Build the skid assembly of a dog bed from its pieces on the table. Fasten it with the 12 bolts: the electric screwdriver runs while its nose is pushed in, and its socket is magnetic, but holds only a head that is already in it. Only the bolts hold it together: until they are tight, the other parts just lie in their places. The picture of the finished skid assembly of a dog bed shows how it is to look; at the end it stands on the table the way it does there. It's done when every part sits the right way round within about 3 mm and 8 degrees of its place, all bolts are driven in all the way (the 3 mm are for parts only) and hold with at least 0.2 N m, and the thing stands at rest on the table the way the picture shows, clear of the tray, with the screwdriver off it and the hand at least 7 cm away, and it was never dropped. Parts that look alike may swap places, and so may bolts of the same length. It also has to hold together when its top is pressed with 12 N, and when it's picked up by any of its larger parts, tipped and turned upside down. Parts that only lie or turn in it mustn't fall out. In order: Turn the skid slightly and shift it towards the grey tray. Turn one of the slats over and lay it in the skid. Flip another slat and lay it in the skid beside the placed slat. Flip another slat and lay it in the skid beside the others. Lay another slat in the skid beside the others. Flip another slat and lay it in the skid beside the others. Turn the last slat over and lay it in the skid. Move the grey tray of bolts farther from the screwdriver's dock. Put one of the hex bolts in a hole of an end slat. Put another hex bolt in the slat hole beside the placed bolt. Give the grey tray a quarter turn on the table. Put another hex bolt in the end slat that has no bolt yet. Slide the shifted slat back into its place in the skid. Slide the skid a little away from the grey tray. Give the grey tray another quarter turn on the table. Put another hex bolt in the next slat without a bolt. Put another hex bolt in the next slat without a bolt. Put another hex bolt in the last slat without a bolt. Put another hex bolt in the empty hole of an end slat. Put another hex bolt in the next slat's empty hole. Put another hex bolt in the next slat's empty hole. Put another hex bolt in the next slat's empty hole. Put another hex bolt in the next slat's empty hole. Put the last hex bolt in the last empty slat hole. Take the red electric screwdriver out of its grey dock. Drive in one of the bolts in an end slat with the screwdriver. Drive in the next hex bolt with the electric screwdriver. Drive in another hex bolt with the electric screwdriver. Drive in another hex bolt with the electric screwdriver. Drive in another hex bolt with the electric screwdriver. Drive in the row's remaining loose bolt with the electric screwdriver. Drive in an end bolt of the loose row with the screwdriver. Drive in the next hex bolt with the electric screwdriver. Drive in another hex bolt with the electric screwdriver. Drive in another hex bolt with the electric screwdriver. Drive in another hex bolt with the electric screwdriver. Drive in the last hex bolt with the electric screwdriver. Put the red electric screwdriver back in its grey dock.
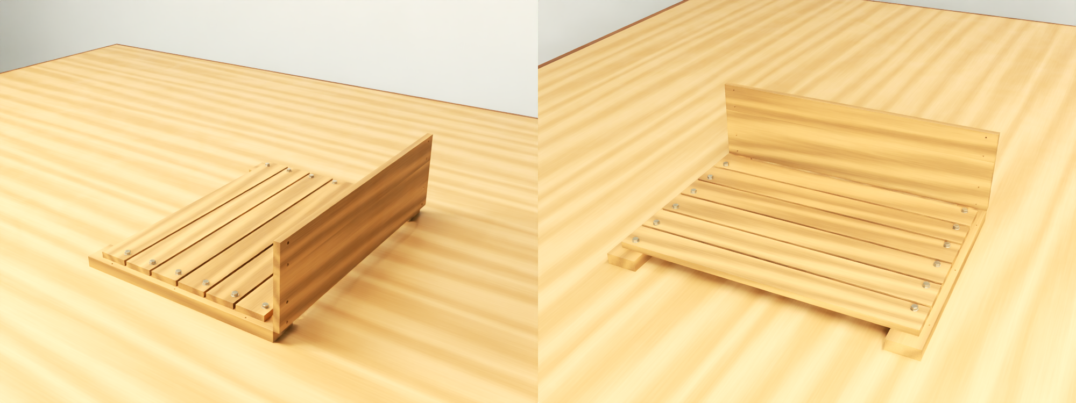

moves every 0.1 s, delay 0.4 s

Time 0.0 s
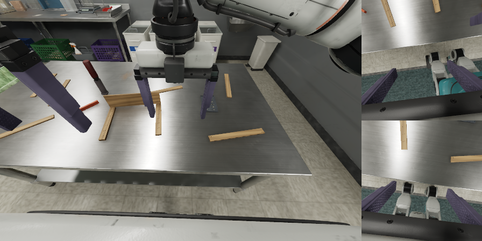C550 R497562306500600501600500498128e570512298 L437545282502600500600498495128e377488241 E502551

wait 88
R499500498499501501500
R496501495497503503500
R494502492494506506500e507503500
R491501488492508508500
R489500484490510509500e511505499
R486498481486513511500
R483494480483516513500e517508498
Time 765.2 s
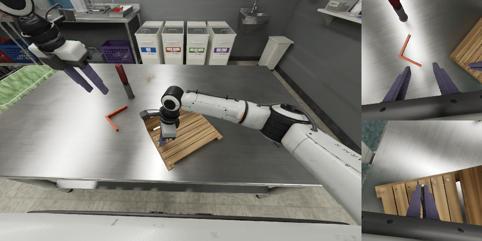C550 R478626319475597495478499598005e565560297 L420571344507598520597498477056e376525273 E502551

R499500499
R500500498
R501500498
R502500499
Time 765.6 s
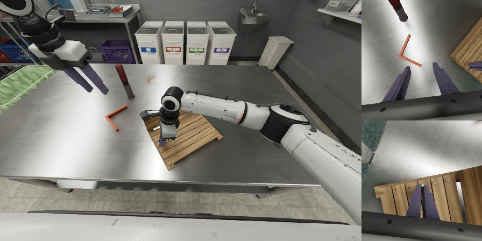C550 R478626319475597495478499598005e564560297 L420571344507598520597498477056e376525273 E502551

R502500500
R502500501
R502501502
R501501502
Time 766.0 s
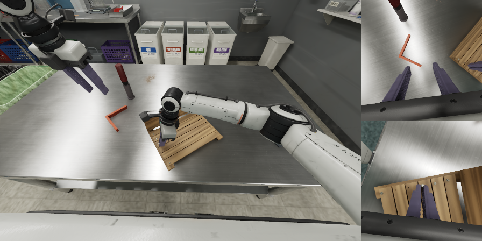C550 R478626319475597496478499598005e565560297 L420571344507598520597498477056e376525273 E502551

R500501502
R500501501
R500502501
R500502500
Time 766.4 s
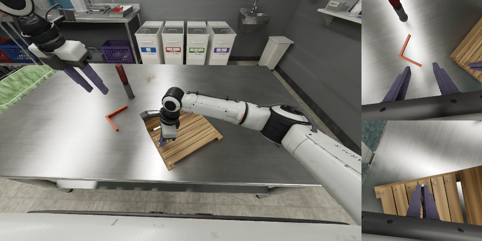C550 R478626319474596495478499598005e565560297 L420571344507598520597498477056e376525273 E502551

hold
hold
hold
hold
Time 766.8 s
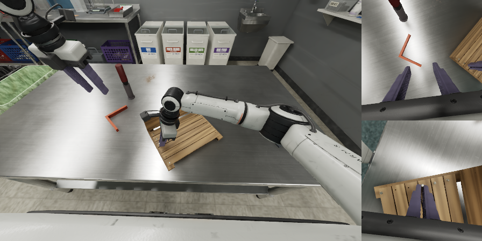C550 R478627319475597495478499598005e565560297 L419571344507598520597498477056e376525273 E502551

hold
hold
hold
hold
hold
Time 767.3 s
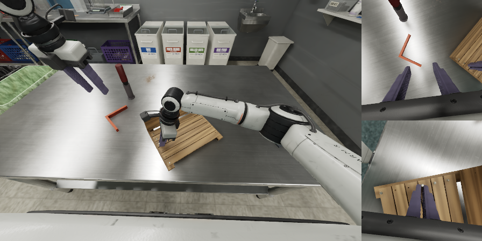C550 R478627319475597495478499598005e565560297 L419571344507598520597498477056e376525273 E502551

hold
R500502500500500500514
R500502500500500500505
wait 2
R500501500
R500497500
R503493501500500499500e502492503
R509487501501500497500
R518484503502499493500
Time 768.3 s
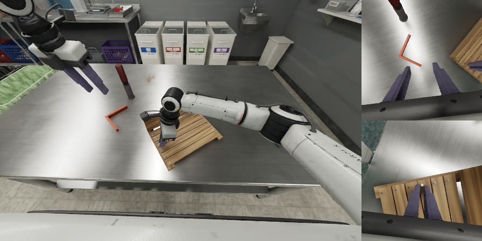C550 R478627319475597495478499598010e565560297 L419571344507598520597498477056e376525273 E502551

R530485505502498489500
R540489506503498485500
R547494507504498483500
R551496508504498483500
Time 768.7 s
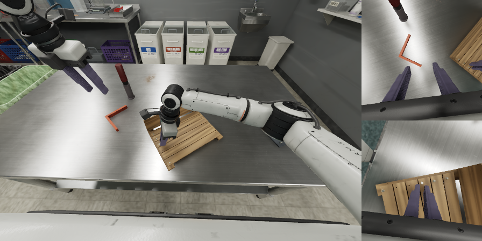C550 R481622319478598496478499597010e566555299 L419571344507598520597498477056e376525273 E502551

R553497509504498483500
R553498510504498483500e513486501
R552499509504498483500
R552498508504498484500
